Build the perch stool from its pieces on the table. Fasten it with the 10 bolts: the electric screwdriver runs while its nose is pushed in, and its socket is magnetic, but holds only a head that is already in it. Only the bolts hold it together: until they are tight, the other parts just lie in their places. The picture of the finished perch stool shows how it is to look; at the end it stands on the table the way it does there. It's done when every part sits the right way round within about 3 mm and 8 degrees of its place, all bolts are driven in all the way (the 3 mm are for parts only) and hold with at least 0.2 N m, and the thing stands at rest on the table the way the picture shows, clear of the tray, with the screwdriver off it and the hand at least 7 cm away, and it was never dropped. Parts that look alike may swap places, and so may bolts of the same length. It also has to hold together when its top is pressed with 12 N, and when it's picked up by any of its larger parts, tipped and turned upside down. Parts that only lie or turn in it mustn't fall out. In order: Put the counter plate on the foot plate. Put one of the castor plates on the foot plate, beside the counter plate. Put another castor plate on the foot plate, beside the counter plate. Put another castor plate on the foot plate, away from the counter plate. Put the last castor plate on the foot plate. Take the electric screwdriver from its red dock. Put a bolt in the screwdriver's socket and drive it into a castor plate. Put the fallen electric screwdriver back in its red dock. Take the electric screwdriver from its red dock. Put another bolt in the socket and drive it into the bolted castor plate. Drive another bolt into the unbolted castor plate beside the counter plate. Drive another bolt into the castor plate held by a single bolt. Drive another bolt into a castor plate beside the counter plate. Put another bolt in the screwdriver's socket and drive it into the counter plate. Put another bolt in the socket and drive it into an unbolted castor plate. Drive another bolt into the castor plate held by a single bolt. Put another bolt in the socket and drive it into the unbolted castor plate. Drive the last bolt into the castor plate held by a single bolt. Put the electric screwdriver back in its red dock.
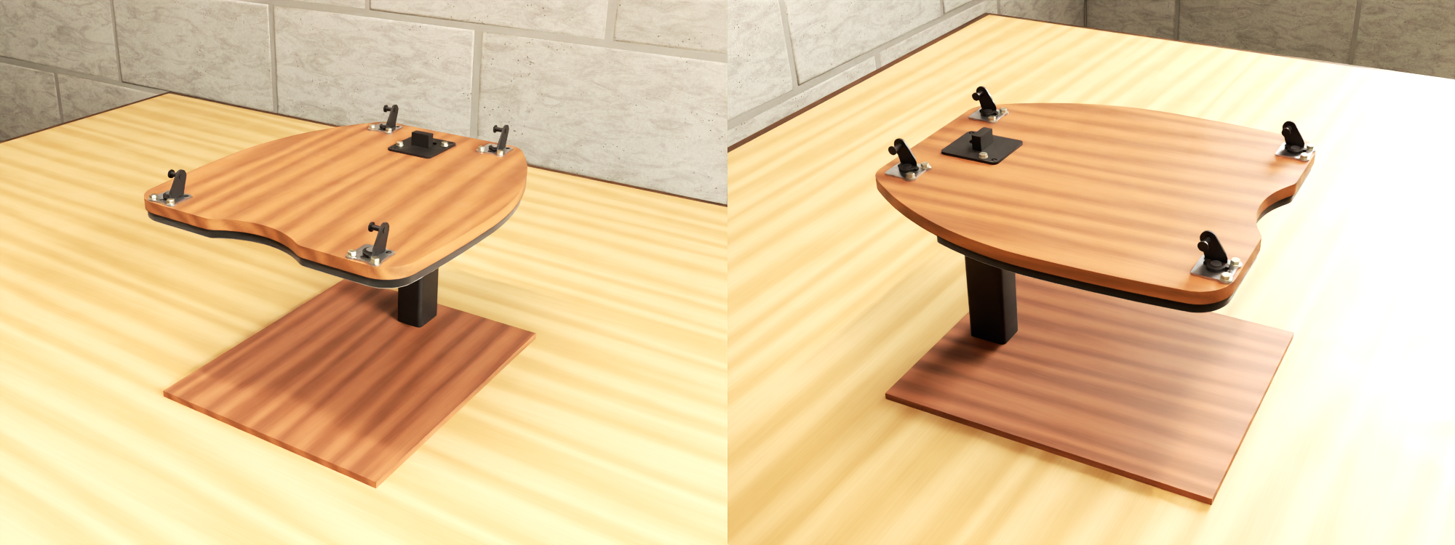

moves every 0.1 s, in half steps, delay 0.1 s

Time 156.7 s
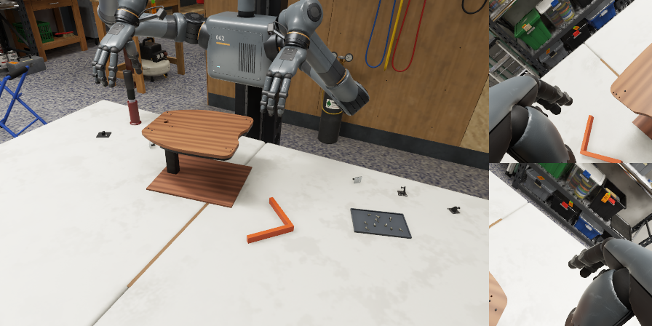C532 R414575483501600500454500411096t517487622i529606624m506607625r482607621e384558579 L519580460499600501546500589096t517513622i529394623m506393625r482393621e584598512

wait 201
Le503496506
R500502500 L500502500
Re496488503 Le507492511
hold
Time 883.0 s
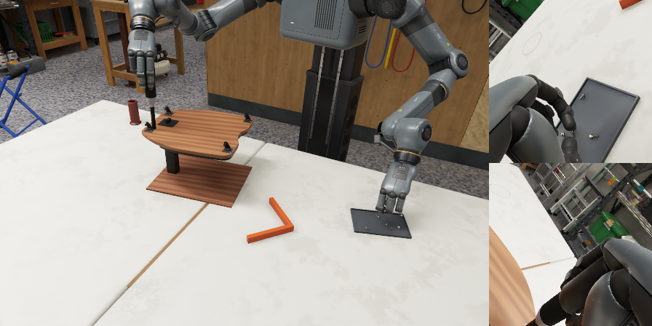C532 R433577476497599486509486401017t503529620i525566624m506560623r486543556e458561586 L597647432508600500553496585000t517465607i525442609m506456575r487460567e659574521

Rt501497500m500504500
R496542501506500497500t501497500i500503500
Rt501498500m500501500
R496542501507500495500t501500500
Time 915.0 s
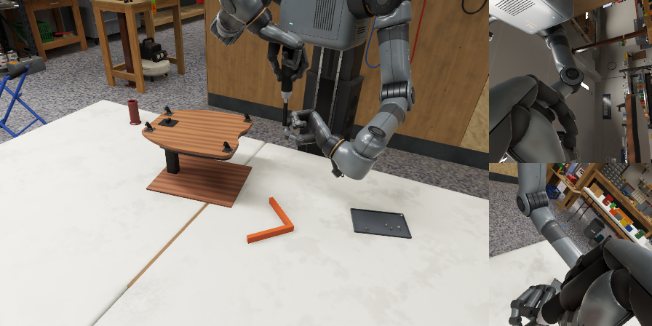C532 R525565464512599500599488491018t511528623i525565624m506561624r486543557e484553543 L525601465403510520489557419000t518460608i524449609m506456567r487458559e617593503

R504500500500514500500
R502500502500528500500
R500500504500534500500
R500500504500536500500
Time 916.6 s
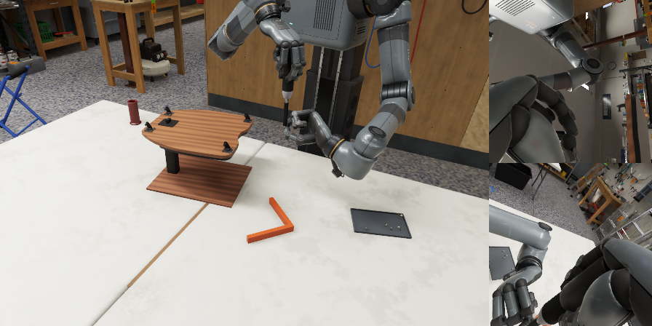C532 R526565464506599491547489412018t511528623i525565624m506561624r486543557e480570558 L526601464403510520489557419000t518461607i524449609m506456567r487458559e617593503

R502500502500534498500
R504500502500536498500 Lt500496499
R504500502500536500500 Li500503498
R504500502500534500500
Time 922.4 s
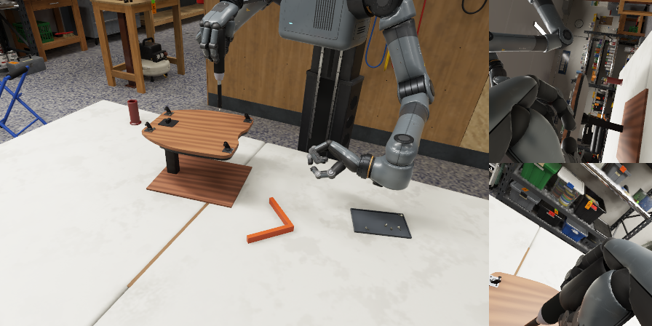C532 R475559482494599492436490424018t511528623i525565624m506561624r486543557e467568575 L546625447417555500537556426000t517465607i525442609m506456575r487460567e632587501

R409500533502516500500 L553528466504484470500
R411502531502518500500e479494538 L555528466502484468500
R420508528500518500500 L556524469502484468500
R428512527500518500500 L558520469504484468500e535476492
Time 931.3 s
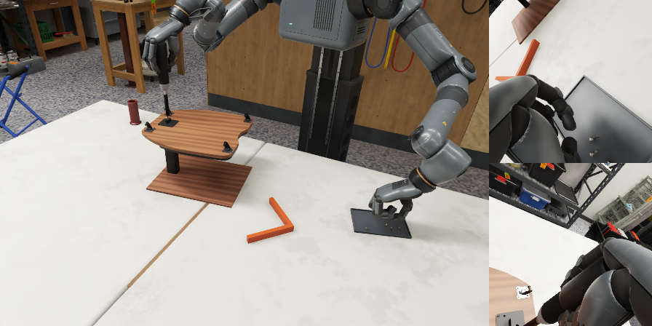C532 R439572491493600495417491445018t511528623i525565624m506561624r486543557e463571588 L594647423508599490593489466000t517465607i525442609m506456575r487460567e648571493

R502498502
hold
R500498500
hold
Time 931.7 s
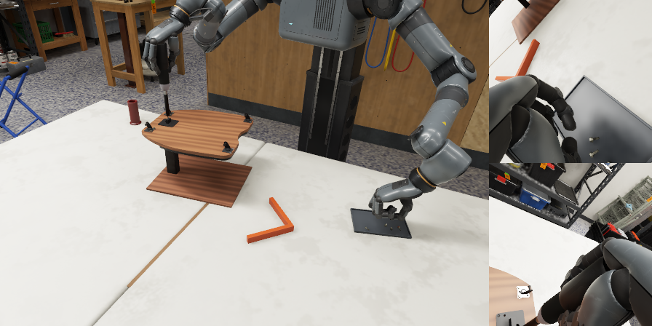C532 R439572492493600495417491445018t511528623i525565624m506561624r486543557e463571588 L594647423508599490593489466000t517465607i525442609m506456575r487460567e648571493

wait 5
R500498502
R500500502
R500500502
R502500502
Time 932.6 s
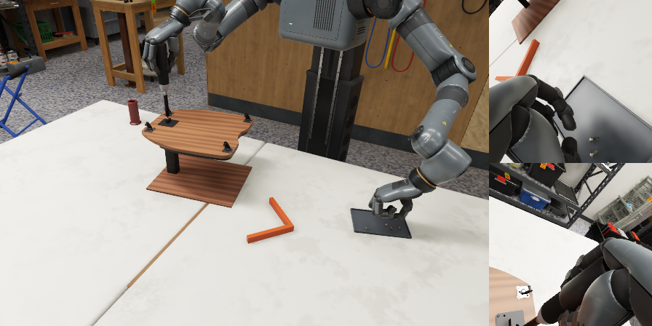C532 R439572492493600495417491445018t511528623i525565624m506561624r486543557e463571588 L594647423508599490593489466000t517465607i525442609m506456575r487460567e648571493

R502502502
R500502502
R500502502
R500502500
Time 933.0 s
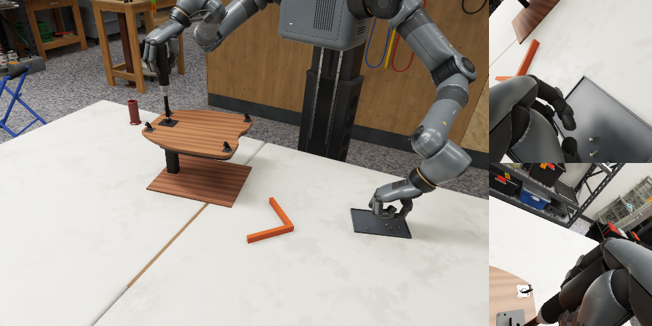C532 R439573492493600495417491445018t511528623i525565624m506561624r486543557e464571588 L594647423508599490593489466000t517465607i525442609m506456575r487460567e648571493

hold
R500500500
R500500500
R500502502
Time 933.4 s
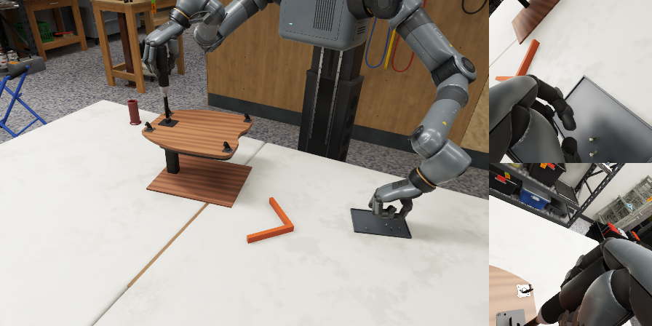C532 R439574492493600495417491445018t511528623i525565624m506561624r486543557e464571589 L594647423508599490593489466000t517465607i525442609m506456575r487460567e648571493

hold
hold
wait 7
R502502500
R502508500
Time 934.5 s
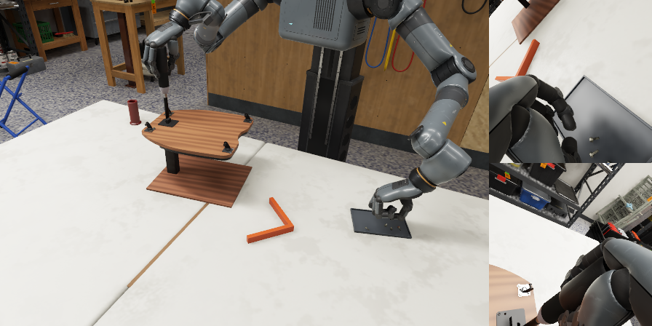C532 R439575492493600495417491445018t511528623i525565624m506561624r486543557e464572589 L594647423508599490593489466000t517465607i525442609m506456575r487460567e648571493

R500512500502500500500
R500518500
R500520500
R500524500
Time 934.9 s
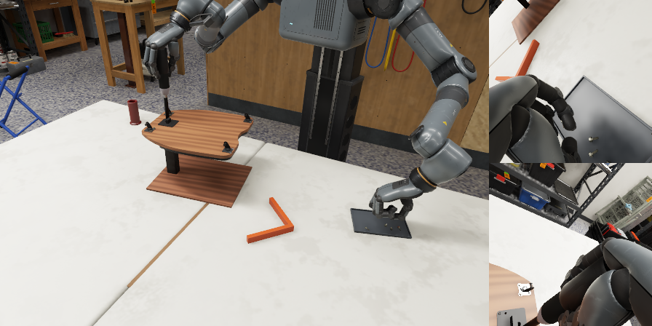C532 R439576492492600495417490445018t511529623i525565624m506561624r486543557e464572589 L594647423507599490593489466000t517465607i525442609m506456575r487460567e648571493

R498526500
R498528500
R498530500
R498534500t510536484i499484494m500485493
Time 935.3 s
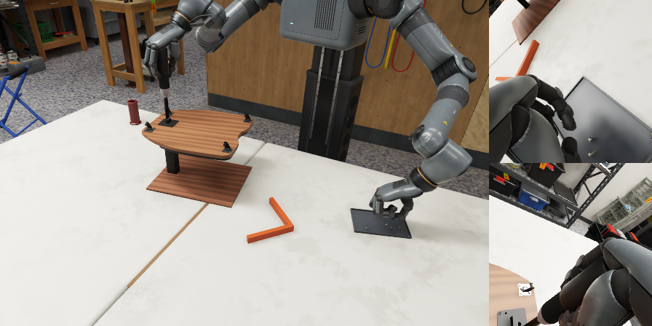C532 R439576492491599494417490445018t511529623i525565624m506561623r486543557e464572590 L594647423507599489593490466000t517465607i525442609m506456575r487460567e648571493

hold
R498534500
R496536498
R496536498
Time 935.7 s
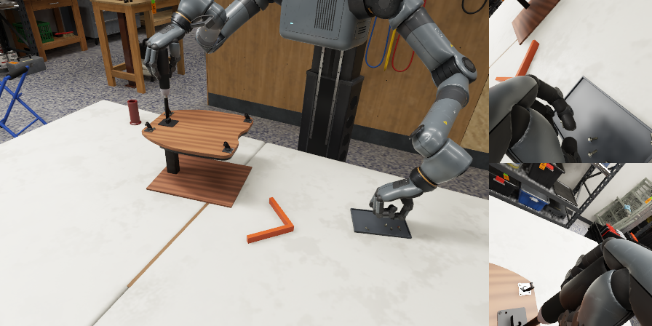C532 R439576492491599494417489445018t511529623i525565624m506561623r486543557e464572590 L594647424507599489593490466000t517465607i525442609m506456575r487460567e648571493

hold
hold
R496536500
hold
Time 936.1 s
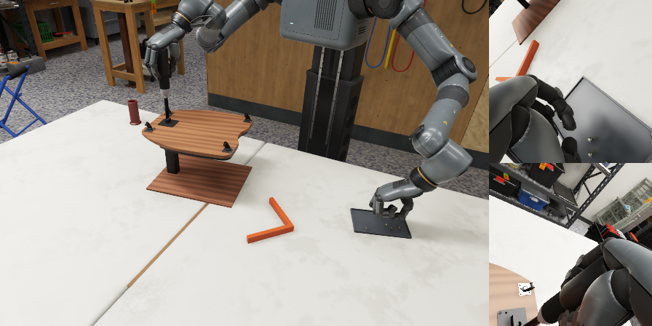C532 R439576492491599494417490445018t512529623i525565624m506561623r486543557e464572590 L594647423507599489593490466000t517465607i525442609m506456575r487460567e648571493

R496536500504500499500
hold
hold
R494538499
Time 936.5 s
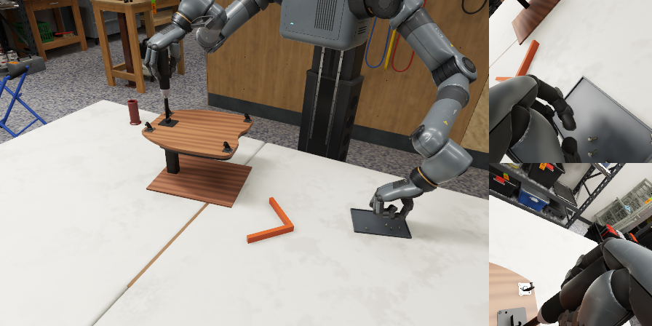C532 R439576492491599494417489445018t512529623i525565624m506561623r486543557e464572590 L595647423507599489593490466000t517465607i525442609m506456575r487460567e648571493

hold
hold
hold
hold
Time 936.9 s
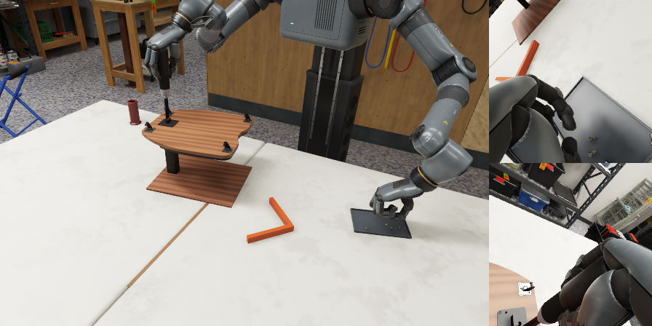C532 R439576492491599494417489445018t512529623i525565624m506561623r486543557e464573590 L595647423507599489593490466000t517465607i525442609m506456575r487460567e648571493

hold
hold
hold
hold
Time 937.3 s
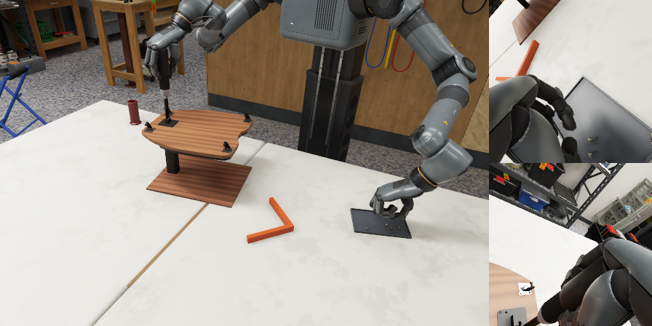C532 R439577492491599494417489445018t512529623i525565624m506561623r486543557e464573590 L595647423507599489593490466000t517465607i525442609m506456575r487460567e648571493

R496538500
hold
hold
hold
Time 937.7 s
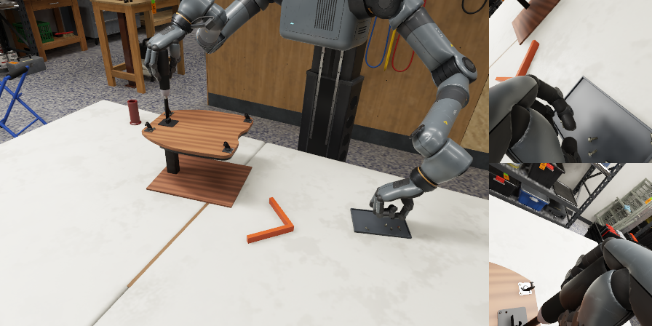C532 R439577492491599494417489445018t512529623i525565624m506561623r486543557e464573590 L595647423507599489593490466000t517465607i525442609m506456575r487460567e648571493

hold
hold
hold
R496538500
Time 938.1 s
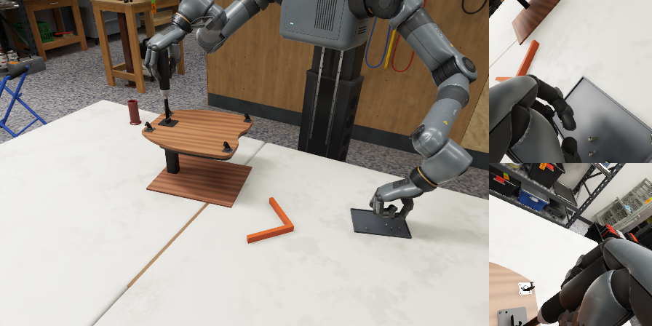C532 R439577492491599494417489445017t509530622i525565624m506562624r486543557e464573590 L595647423507599489593490466000t517465607i525442609m506456575r487460567e648571493

hold
Rt513534486
hold
hold
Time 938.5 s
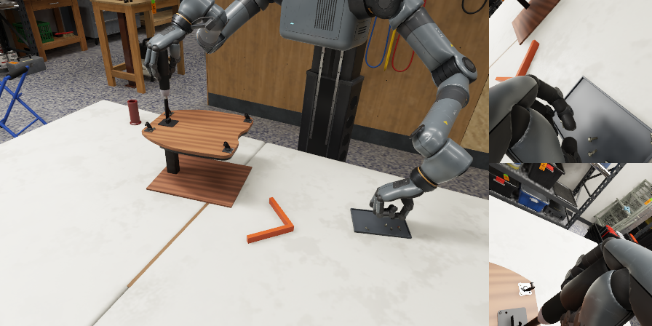C532 R439577492490599494417489445017t509530622i525565624m506562624r486543557e465573590 L595647423507599489593490466000t517465607i525442609m506456575r487460567e648571493

hold
R496538500
hold
hold
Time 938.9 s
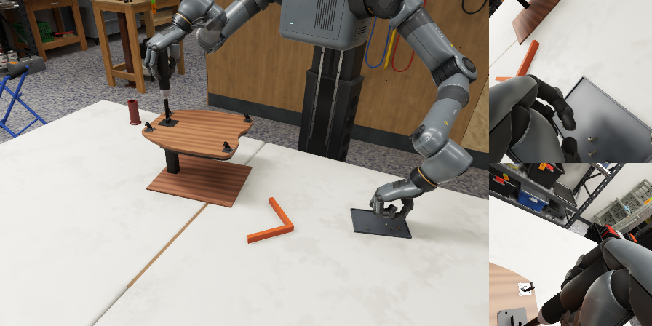C532 R439577492491599494417489445017t509529622i525565624m506562624r486543557e465573590 L595647423507599489593490466000t517465607i525442609m506456575r487460567e648571493

Re623592439
hold
hold
hold
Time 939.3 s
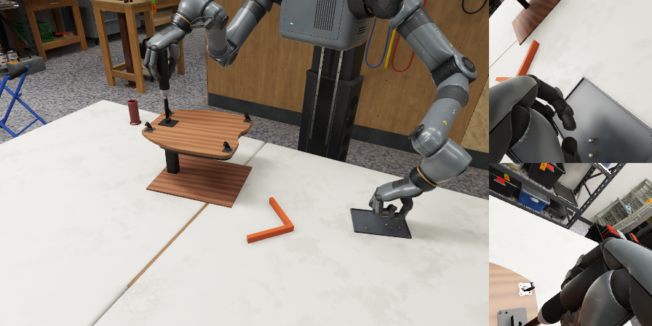C532 R439577492491599494417489445017t509530622i525565624m506562624r486543557e479583581 L595647423507599489593490466000t517465607i525442609m506456575r487460567e648571493

hold
hold
hold
hold
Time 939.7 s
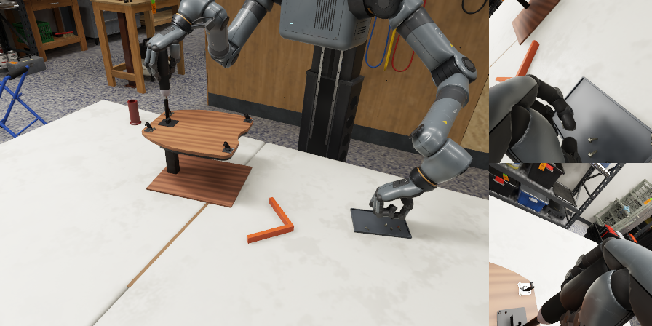C532 R439577492490599494417489445017t510529622i525565624m506562624r486543557e479583581 L594647424507599489593490466000t517465607i525442609m506456575r487460567e648571493

hold
hold
hold
R494528499 L498510502
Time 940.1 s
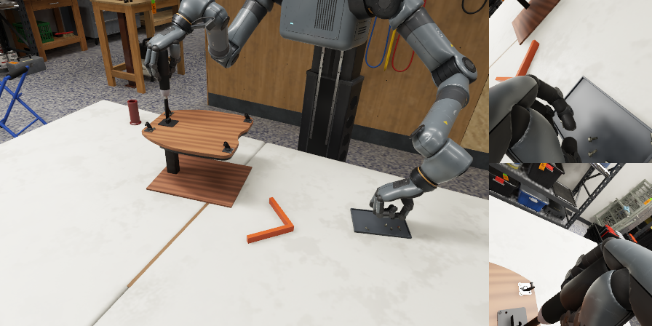C532 R439577492490599494417489445017t509529622i525565624m506562624r486543557e479583581 L595647424507599489593490466000t517465607i525442609m506456575r487460567e648571493

R494514499 L503520506
R494498497 L505526507500502500500
R496480500 L507526507500504500500
R500468502 L507524507500504500500
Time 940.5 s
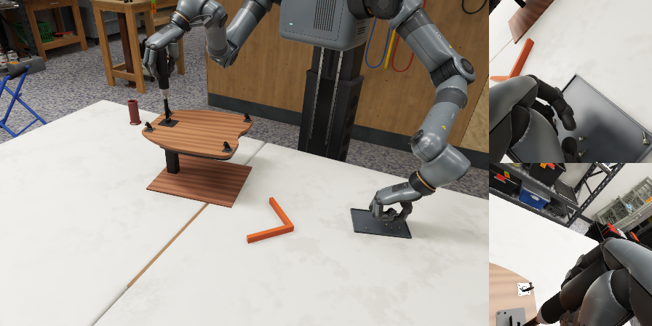C532 R438575492493600496417492445018t511529623i525566624m506561624r486543557e478582579 L596652425507599489593490464000t517465607i525442609m506456575r487460567e648573494

R502452502 L503518504
R506454501500496500500m500486493 L502510502498502500500
R508468499500490500500
R514478498500480500500
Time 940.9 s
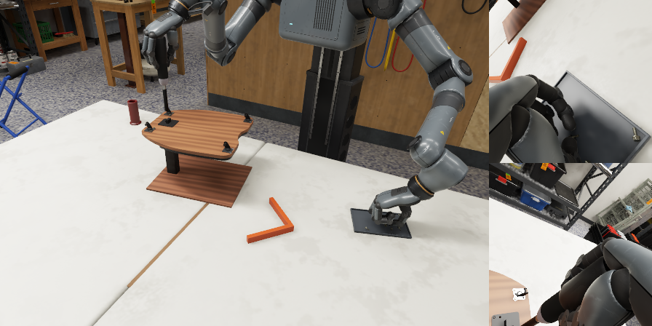C532 R439567492492600496419491442018t512529623i525566624m506561624r486543557e476579576 L596655425507599489592489463000t517465607i525442609m506456575r487460567e647574494

R523480495500470500500
R533482492500464500500
R540484487500462500500t508535485
R546486484500462500500
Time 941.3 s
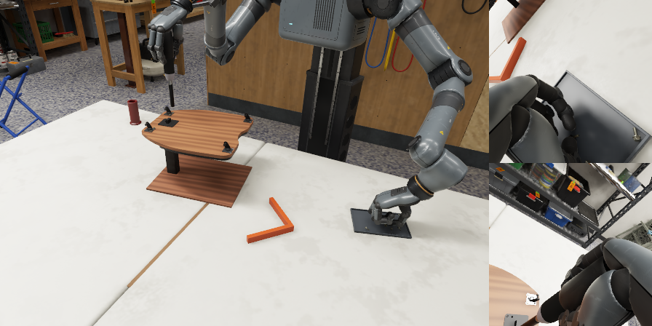C532 R446563490494600494437492423018t511529623i525566624m506561624r486543557e476579576 L596655425507599489592489463000t517465607i525442609m506456575r487460567e647574494

R551486482500462500500
R553490482500462500500
R553492482500462498500t507535485
R554492485500462498500
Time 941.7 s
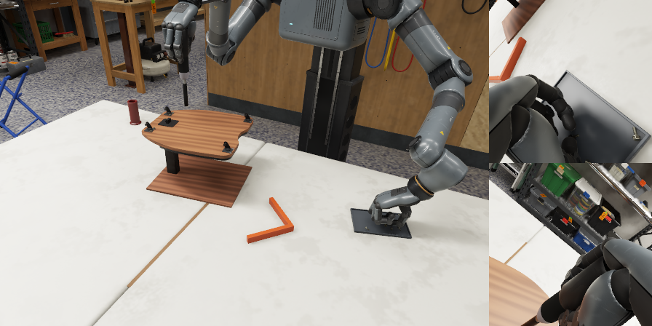C532 R458561485496600493462492408018t511529623i525566624m506561624r486543557e477578574 L596655425507599489592489463000t517465607i525442609m506456575r487460567e647574494

R554494485498464500500
R555494483498464500500 L500500500
R557492483500462498500
R555492483500462500500
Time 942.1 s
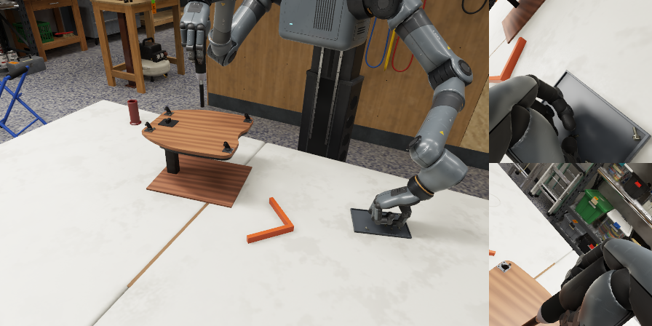C532 R471560481498600492490492401017t510529622i525566624m506561624r486543557e478578572 L596655425507599489592489463000t517465607i525442609m506456575r487460567e647574494

R555492483500462500500
R553492482500462498500t508534485
R553494480500462498500
R553496480500462500500e500488484
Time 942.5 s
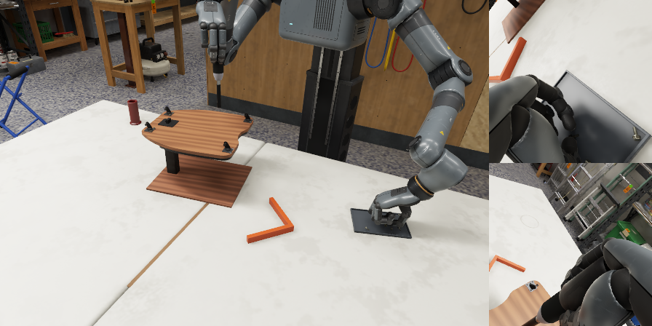C532 R483559477501600492519492402017t510529622i525566624m506561624r486543557e479576567 L596655425507599489592489463000t517465607i525442609m506456575r487460567e647574494

R555494483498462500500e483480490
R555498483500464498500e483478490
R555500483500464498500
R557500483500462500500
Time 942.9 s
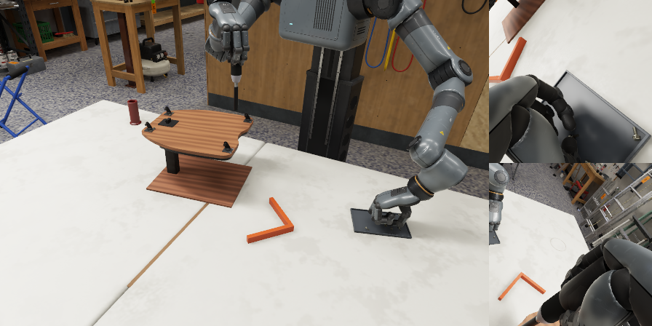C532 R495559473503600493547492412017t510529622i525566624m506561624r486543557e477571564 L596655425507599489592489463000t517465607i525442609m506456575r487460567e647573494

R557500483500462500500e490476481
R555498481500462500500
R553496482498464498500e501474474
R552496484498464498500t507534485e497468475
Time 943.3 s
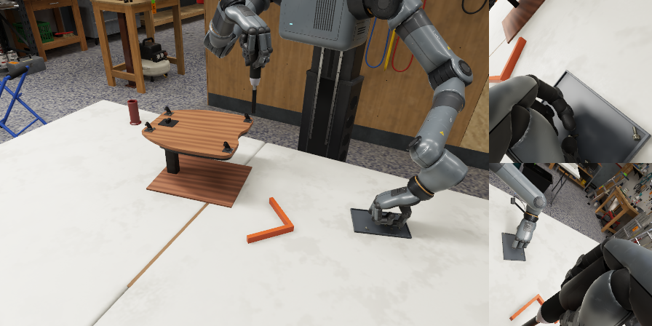C532 R508559469505600494570492429017t510530622i525566624m506561624r486543557e476566558 L596655425507599489592489463000t517465607i525442609m506456575r487460567e647573494

R548498486500462500500e491462475
R544500487500462500500
R542500487500464498500e499464474
R538502489500464498500e495458475
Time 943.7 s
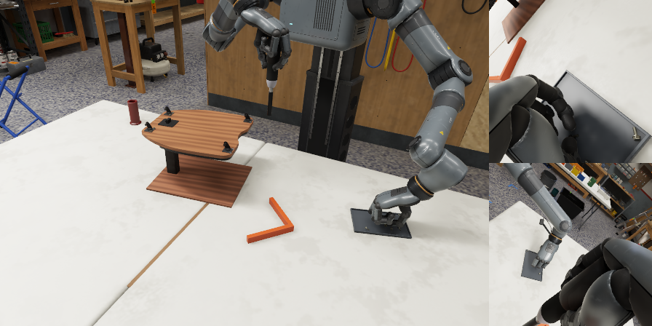C532 R518559466507600496588492452017t509530622i525566624m506561624r486543557e476558552 L596655425507599489592489463000t517465607i525442609m506456575r487460567e647574494

R532504490500462500500i499483494e495454475
R525508493500462500500e501458476
R519510494498464500500e503458478
R513514496500470500500
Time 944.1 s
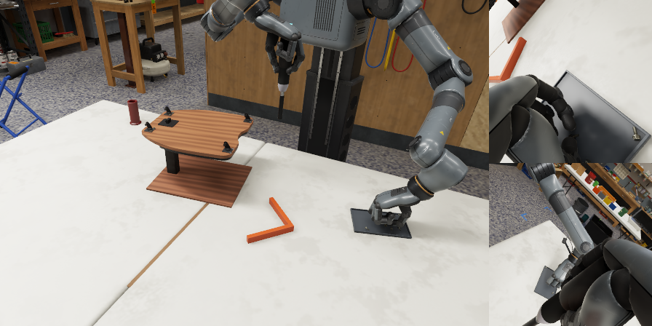C532 R524562465508600498598492480017t509530622i525565624m506561624r486543557e476548547 L596655425507599489592489463000t517465607i525442609m506456575r487460567e647573494

R506514499500476500500e504476486
R502510500500486498500
hold
hold
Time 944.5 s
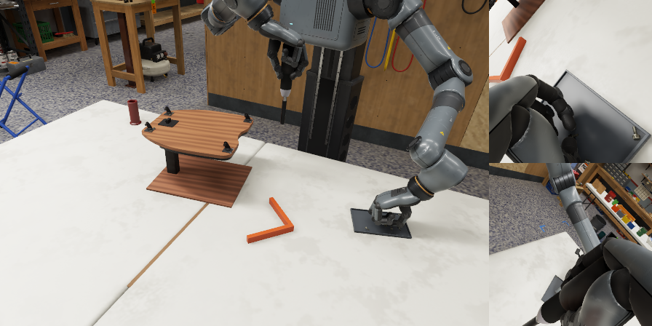C532 R525564464509600499599491491017t509530622i525565624m506561624r486543557e476545545 L596655425507599489592489463000t517465607i525442609m506456575r487460567e647573494

hold
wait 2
L500502500
hold
L500502502
